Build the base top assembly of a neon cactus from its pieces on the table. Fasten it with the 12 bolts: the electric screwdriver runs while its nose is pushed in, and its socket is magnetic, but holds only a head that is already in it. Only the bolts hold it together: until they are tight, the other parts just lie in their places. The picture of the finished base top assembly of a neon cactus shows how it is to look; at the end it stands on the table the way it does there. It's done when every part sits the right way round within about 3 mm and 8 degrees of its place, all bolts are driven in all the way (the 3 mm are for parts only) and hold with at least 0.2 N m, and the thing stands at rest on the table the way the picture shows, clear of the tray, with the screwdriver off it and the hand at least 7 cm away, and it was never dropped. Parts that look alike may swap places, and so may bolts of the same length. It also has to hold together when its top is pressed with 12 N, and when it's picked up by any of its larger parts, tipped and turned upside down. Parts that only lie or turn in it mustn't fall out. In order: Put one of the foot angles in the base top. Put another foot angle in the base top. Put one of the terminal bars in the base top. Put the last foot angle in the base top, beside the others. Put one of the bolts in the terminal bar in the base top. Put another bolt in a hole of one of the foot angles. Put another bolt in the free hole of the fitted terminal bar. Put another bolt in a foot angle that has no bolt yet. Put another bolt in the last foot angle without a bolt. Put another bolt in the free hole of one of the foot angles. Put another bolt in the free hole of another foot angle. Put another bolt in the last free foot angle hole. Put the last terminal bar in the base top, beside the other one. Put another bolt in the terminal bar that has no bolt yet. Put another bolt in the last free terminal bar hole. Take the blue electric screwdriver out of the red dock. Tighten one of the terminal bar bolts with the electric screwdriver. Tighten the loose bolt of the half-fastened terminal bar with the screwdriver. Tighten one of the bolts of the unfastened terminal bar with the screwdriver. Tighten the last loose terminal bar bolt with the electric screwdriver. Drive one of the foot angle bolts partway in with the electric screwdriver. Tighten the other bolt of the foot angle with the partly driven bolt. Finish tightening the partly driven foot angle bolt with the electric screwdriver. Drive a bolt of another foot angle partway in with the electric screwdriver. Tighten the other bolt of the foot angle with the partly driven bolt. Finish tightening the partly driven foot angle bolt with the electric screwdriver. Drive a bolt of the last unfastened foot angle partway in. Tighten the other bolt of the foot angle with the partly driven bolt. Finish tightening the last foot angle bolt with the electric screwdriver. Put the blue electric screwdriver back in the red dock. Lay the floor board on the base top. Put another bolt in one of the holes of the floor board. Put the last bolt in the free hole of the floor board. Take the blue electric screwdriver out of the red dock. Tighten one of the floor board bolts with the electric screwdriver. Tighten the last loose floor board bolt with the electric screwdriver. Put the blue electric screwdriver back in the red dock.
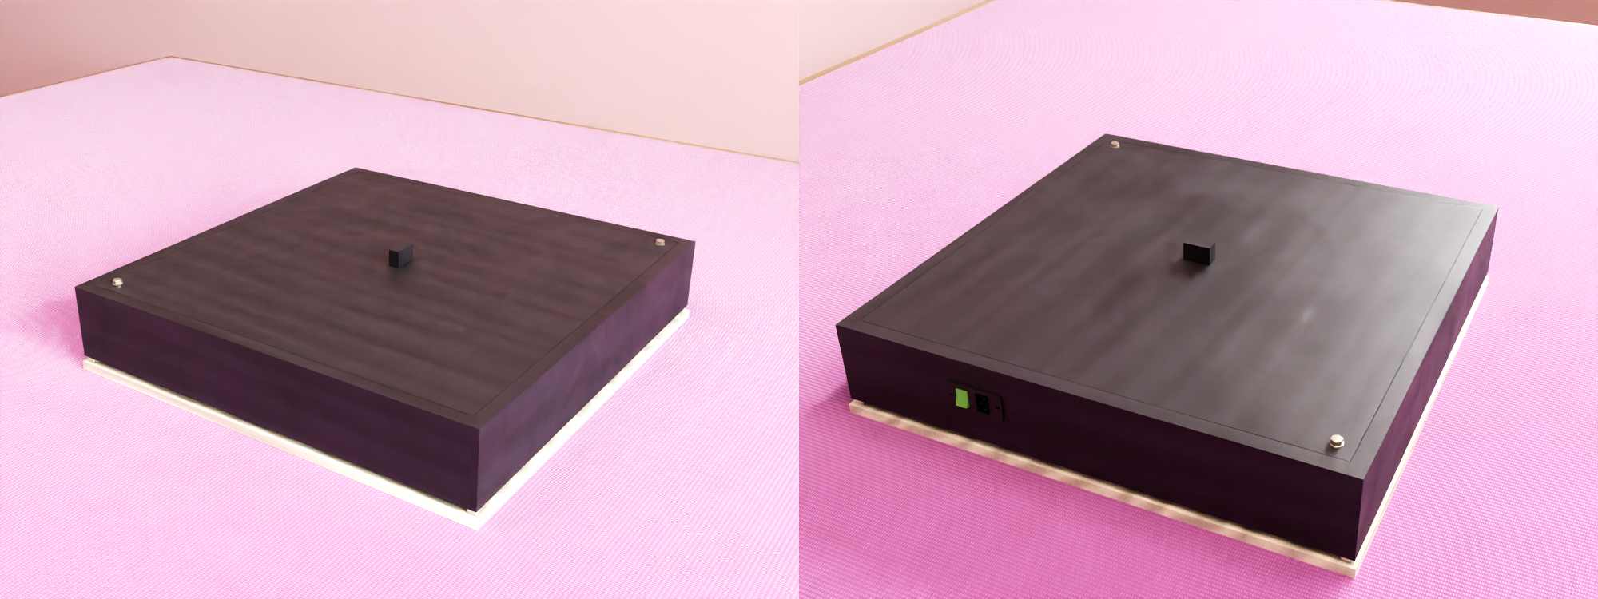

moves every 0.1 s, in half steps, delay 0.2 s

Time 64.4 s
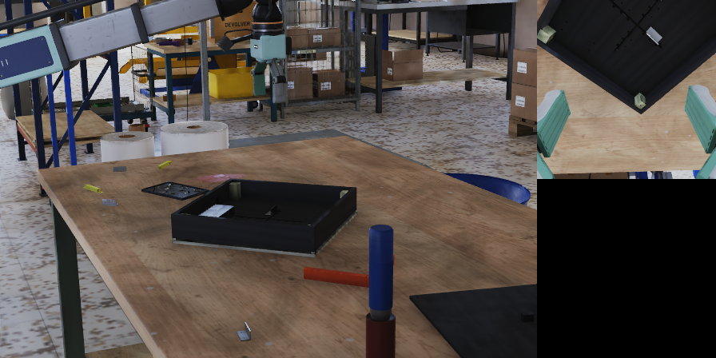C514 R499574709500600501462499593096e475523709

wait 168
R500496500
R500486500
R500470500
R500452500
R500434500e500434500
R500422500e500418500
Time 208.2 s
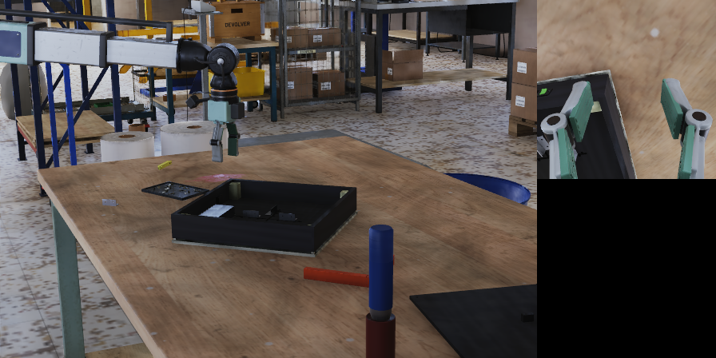C514 R470617774499600501550500586056e448558777

R407500489504550505500
R407502489504550505500
R408504492504552505500
R405506492504552505500
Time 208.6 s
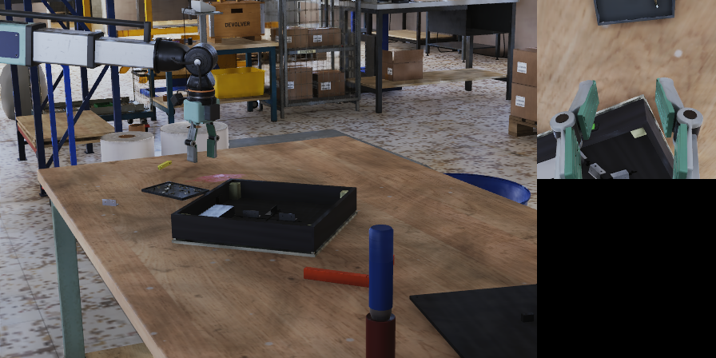C514 R458616773497600503569500572051e435557774

R405506492505552503500
R405508492505550503503
R404510491505550503500
R405512492505550503500
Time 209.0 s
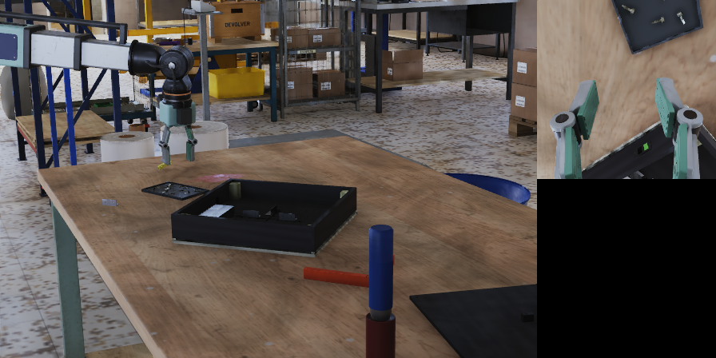C514 R442617772496600507588500548051e422557772

R406514491506550501500
R407514493506550501503
R409516494506552501503
R410518493506552501496
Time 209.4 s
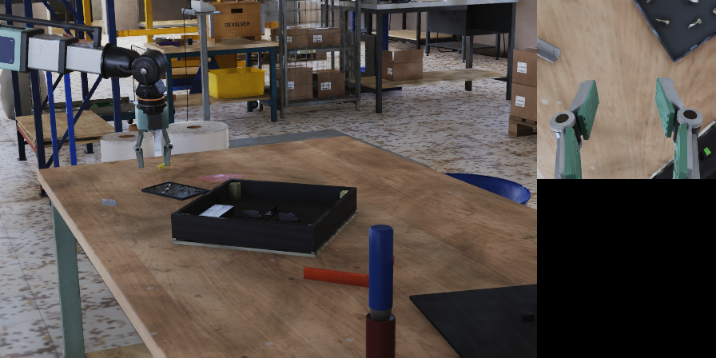C514 R427619771497599511597500523054e407559769

R410524493506552501500
R414530493507548499500
R418536490505544498500
R431540493504536500500
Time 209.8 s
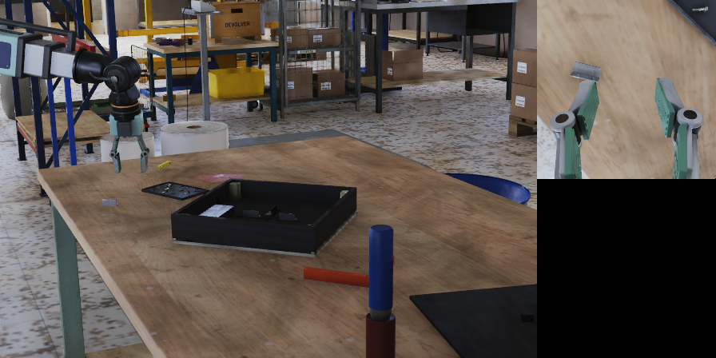C514 R413622770500599515600500496049e391561767

R448540494503526499500
R468538496502518501500
R485532498
R493524501500504500500
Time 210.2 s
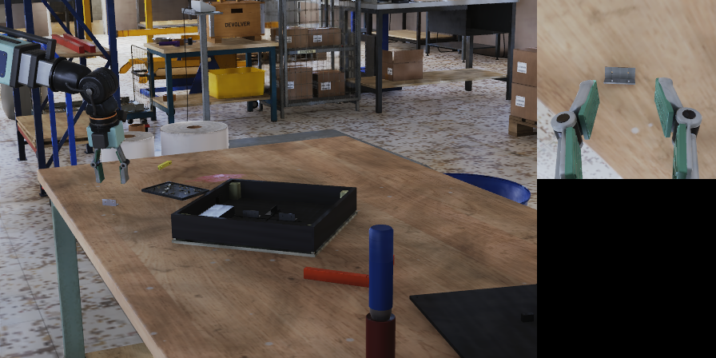C514 R403628768504598517597500477050e379565765

R499516502
R500510500
hold
hold
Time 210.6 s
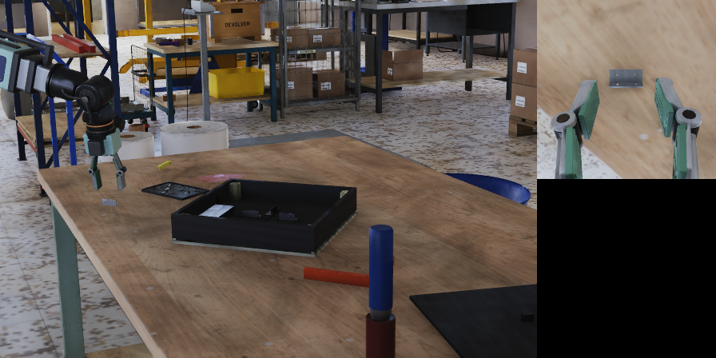C514 R402632768504598517597500474050e376569765

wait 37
R500498500
R500492500
R500486500500498500500
R500486500500494500500
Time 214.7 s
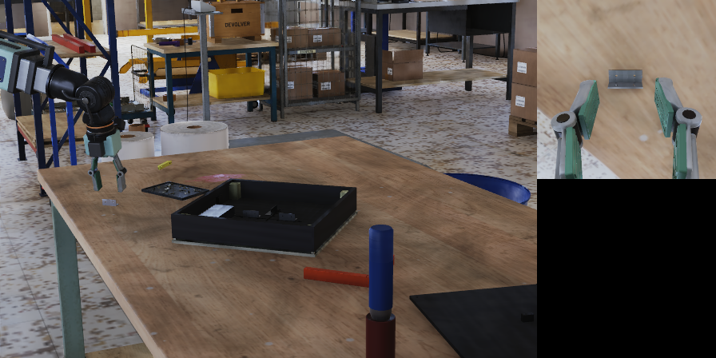C514 R402632768504598517597500474050e377569765

R499488502503488499500
R499492502503480499500
R499496502504472500500
R501498503505462498500
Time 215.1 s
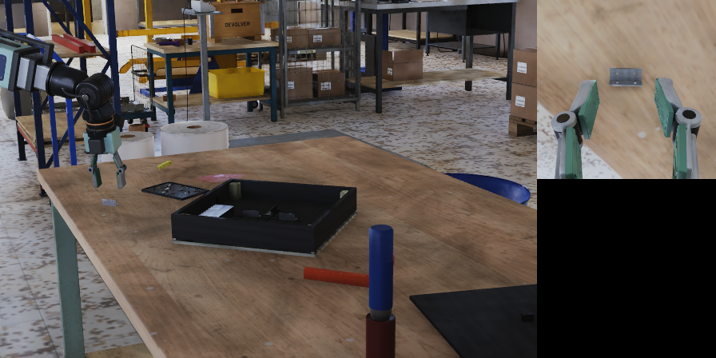C514 R402630768504598518598500478050e377568765

R501498503507456499500
R501498503507452499500
R499498502506450501500
R499498502506450501500
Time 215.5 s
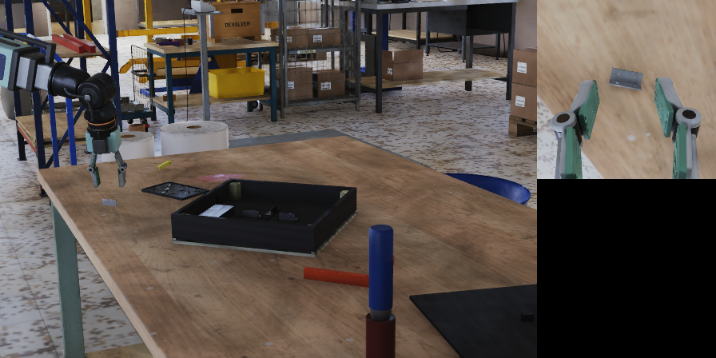C514 R402630769501598521600500497050e378568764

R499498502506450501500
R499500502508450502500
R501500503508450502500
R498500503507448504500
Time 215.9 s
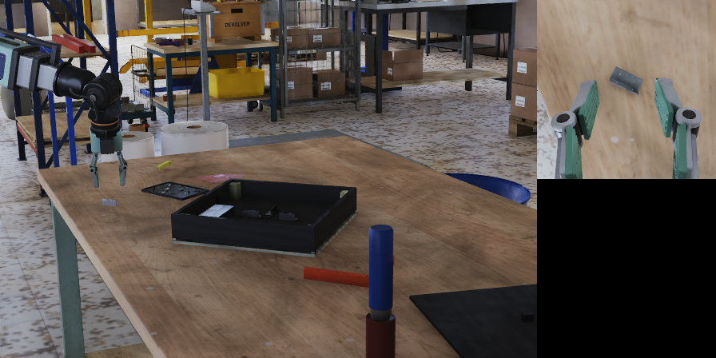C514 R402629769495597524597500523050e381568763

R498500503507448504500
R498500503507448504500
R499500502507450504500
R499500502506450506500
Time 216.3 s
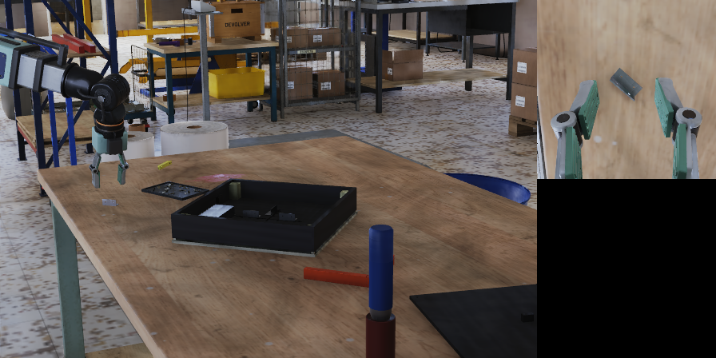C514 R402629769488596525589500546050e386568762

R499500502504450505500
R499500502504450505500
R499498502504450505500
R499498502504450505500
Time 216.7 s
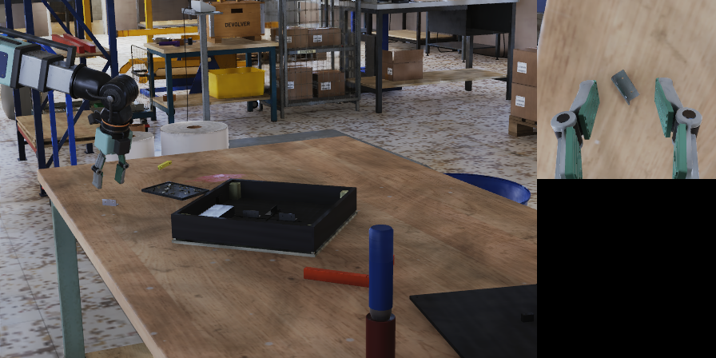C514 R401629770478595523571500570050e390569763

R500500500503450506500
R499500502503448506500
R500500500503448506500
R499500502503450506500
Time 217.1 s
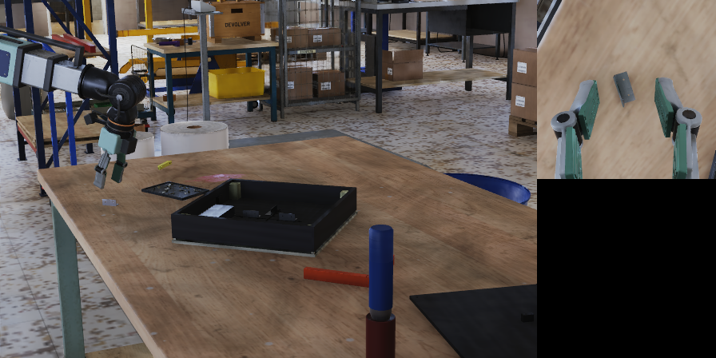C514 R401629770470594518550499586050e394570765

R499500502502450508500
R499500502502450508500
R499500502501450507500
R500500500501450507500
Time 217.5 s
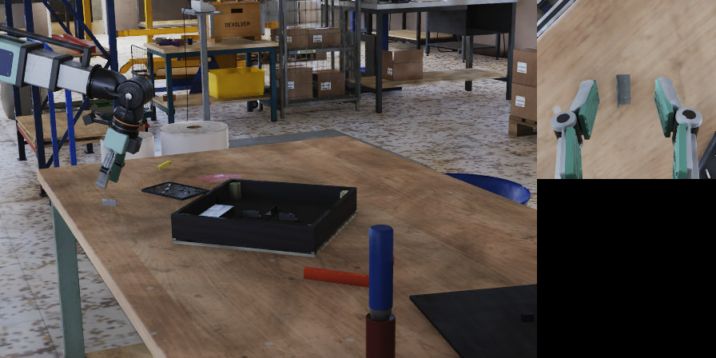C514 R401629770463592510525499597050e398571769

R500500500501448507500
R500500500501448507500
R500500500500448509500
R500500500498450508500
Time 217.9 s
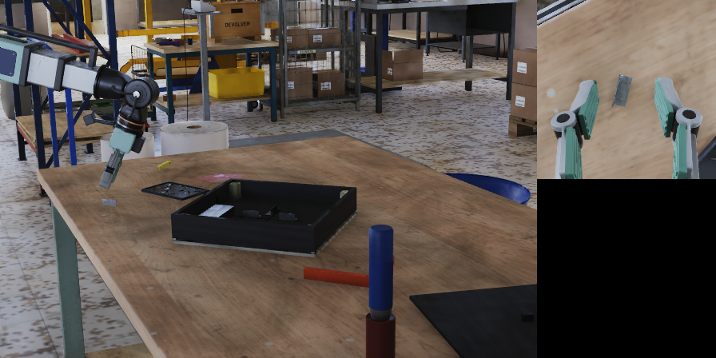C514 R401629770459591500498499600050e401571774

R500500500498450508500
R502500501497450505500
R502500501497450505500
R502500501496450507500
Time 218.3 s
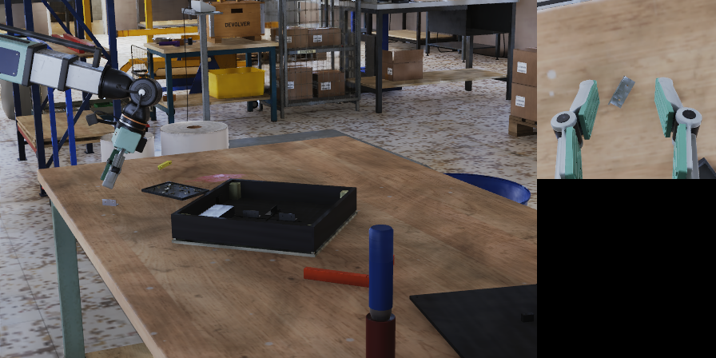C514 R401629770457589489475499597050e402572779

R502500501496450507500
R503500499496448507500
R503500499497448505500
R501502498495448504500
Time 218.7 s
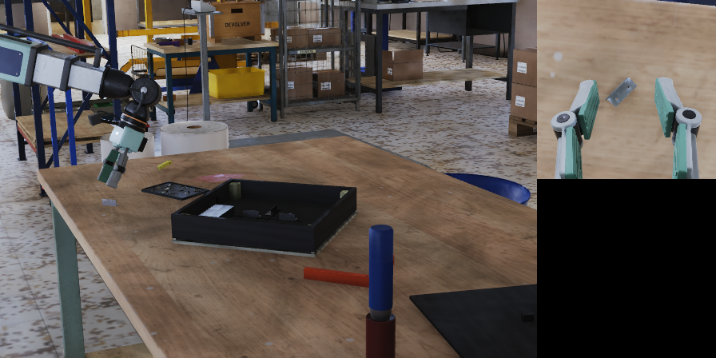C514 R402630770458588476450500587050e401573785

R500502500495450504500
R502502501494450506500
R502502501494450506500
R503502502494450503500
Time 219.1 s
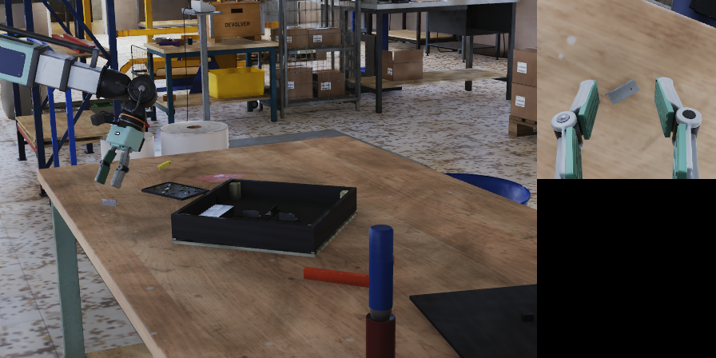C514 R402630770465586463426500568050e398574791

R502502501494450503500
R502502501495454502500
R502504501495460502500
R502504501496470502500
